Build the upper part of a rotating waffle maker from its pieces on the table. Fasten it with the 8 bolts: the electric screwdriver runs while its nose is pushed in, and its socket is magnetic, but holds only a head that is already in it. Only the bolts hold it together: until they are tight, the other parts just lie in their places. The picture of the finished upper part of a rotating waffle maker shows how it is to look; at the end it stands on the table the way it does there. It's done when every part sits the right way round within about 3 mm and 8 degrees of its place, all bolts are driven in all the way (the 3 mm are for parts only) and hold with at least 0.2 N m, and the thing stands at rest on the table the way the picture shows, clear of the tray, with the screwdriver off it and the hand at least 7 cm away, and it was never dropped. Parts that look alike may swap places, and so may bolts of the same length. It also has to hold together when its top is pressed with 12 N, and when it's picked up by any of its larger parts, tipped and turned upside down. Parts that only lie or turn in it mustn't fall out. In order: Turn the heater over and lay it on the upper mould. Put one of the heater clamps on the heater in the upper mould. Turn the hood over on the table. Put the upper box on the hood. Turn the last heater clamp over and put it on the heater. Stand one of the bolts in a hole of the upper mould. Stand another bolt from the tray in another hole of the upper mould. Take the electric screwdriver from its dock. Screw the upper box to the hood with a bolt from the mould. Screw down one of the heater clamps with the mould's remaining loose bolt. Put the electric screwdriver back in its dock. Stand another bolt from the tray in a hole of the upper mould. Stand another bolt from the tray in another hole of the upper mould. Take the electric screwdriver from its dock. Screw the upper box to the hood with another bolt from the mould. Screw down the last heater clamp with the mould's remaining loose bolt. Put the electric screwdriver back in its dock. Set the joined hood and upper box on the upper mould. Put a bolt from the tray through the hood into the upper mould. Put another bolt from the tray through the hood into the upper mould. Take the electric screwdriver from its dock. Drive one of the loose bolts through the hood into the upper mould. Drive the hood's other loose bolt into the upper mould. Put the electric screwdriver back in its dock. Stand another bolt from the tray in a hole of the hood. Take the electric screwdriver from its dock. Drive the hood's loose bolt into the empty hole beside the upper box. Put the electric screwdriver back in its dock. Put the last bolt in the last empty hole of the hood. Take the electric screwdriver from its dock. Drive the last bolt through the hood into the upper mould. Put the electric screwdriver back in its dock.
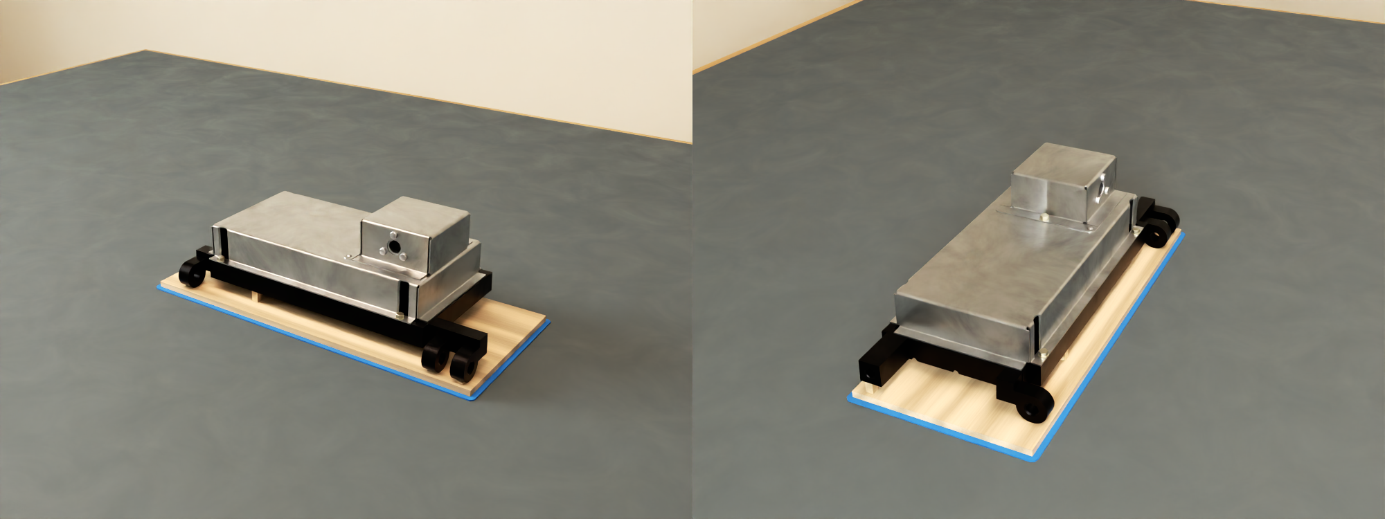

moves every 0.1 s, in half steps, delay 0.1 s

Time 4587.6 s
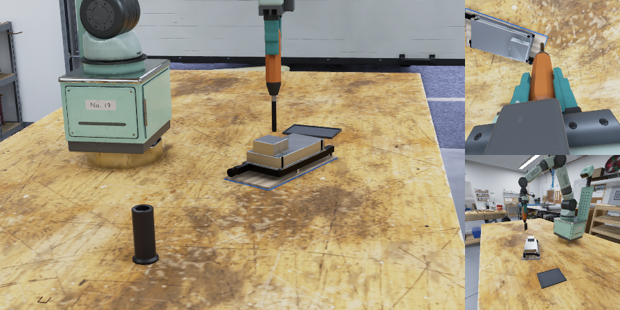C518 R524572647500600498480498402032e465471686

R535512606503514500500
R531516604500514500500e516506544
R527520603500514500500
R523522602500512500500
R518522601503512500500
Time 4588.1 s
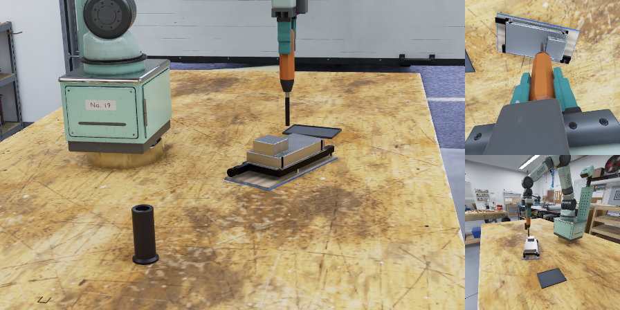C518 R533577675500600499467499406032e469472697

R511524600503514500500
R504528589500514500500
R499528577500510500500
R498522550500506500500
R498514527
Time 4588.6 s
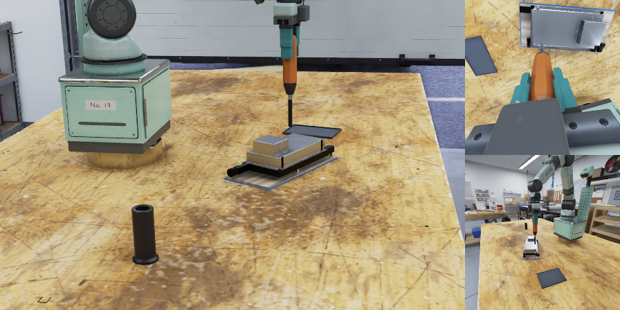C518 R535585699500600500457500410032e472474705

R501506511
hold
hold
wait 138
R500498500500502500500
R499500502500508500500
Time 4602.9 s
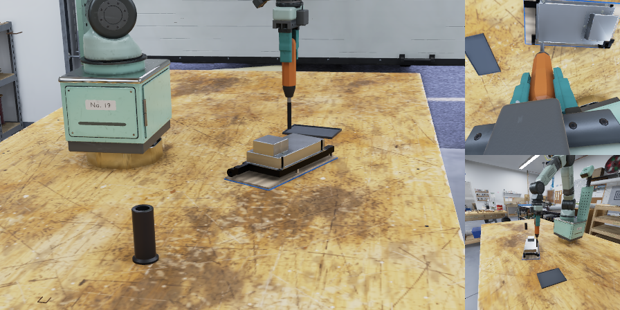C518 R535586700500600500456500410032e472474706

R497502503500512500500
R496510505500516500500
R496518505500518500500
R497526503500514500500
R499530502500508500500
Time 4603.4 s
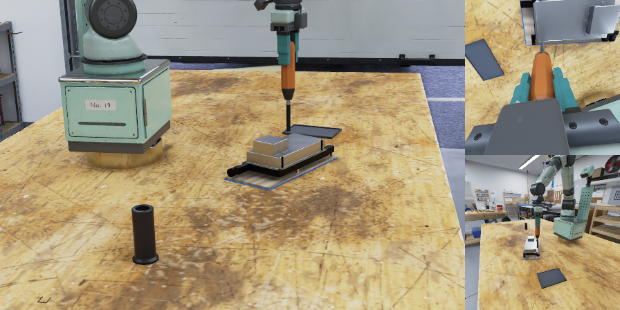C518 R534590701501600500445500417032e474476708

R500524500500504500500
R500514500500504500500
hold
R500500500
hold
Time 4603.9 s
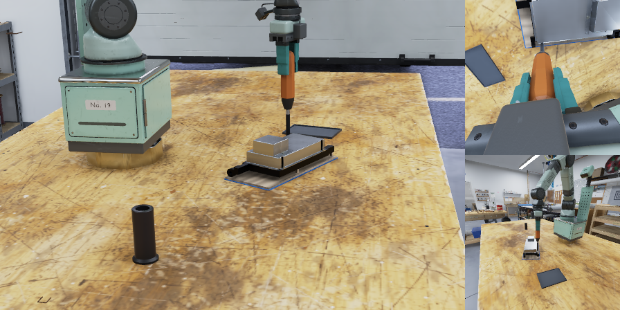C518 R534594701501600500443500418032e477477708

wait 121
R500498497
R501498496500500497500
hold
hold
hold
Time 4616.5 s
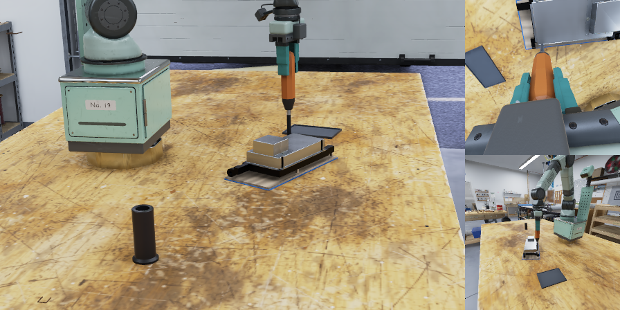C518 R534594700502600500443501418032e476477708

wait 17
R500500500
hold
R500500500
R500500500
hold
R500500500
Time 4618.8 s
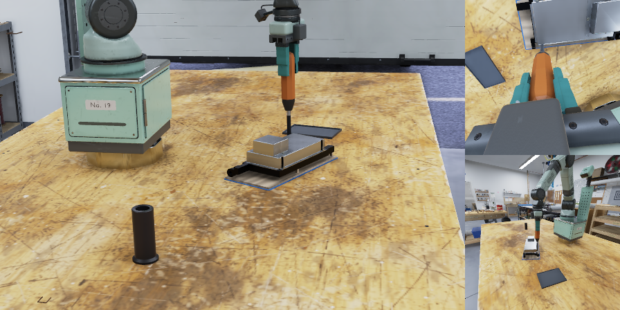C518 R534595700502600500443501418032e477477708

R500502500
hold
R500498500
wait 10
R501500498
R503502497
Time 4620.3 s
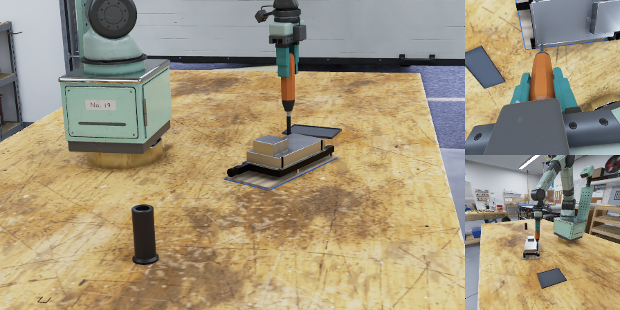C518 R534595700501600500443501418032e477478708

hold
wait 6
R500500500
R497500503
R496500505
hold
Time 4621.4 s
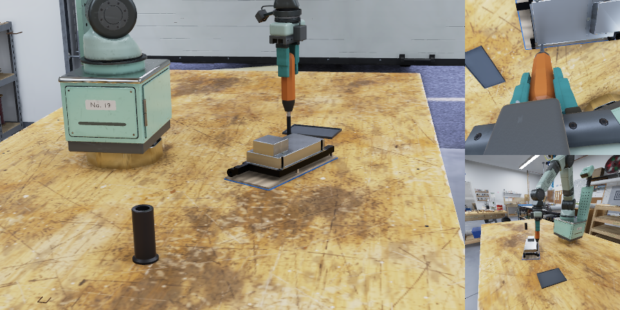C518 R534595701502600499443501418032e477477708

hold
hold
hold
hold
hold
hold
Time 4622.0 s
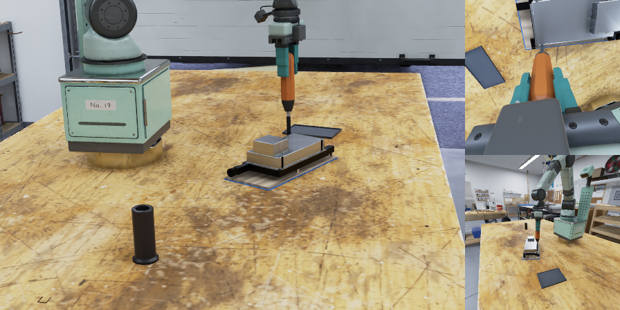C518 R534595701502600499443500418032e477477708

hold
R498502499
R500504497
R501506498
R500508500
R500508500
